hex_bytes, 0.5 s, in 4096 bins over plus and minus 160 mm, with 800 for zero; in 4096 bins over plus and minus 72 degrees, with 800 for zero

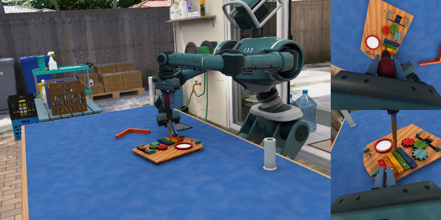R 9 478 1513, 25 57 -78, -95 -1 -31, 6. L -8 323 1438, 0 100 0, -68 0 73, 34. Base. Camera 520, -2 23 97, 100 7 0

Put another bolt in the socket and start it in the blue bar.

8827BA5048137A970CEAD8087FE723800800800FF3800800800
